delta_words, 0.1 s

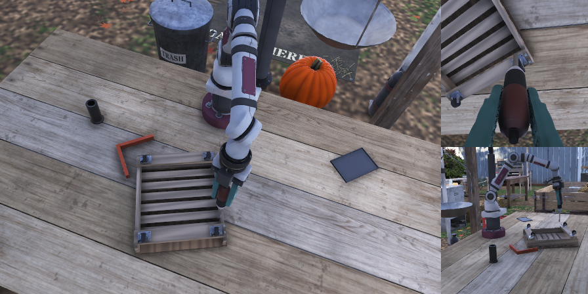R 57 752 354, -10 98 -15, 86 1 -50, 30. Camera 986, 6 83 56, 100 -7 0

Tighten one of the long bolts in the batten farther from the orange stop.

R right 14 down 4 near 12 ccw 2 close 30
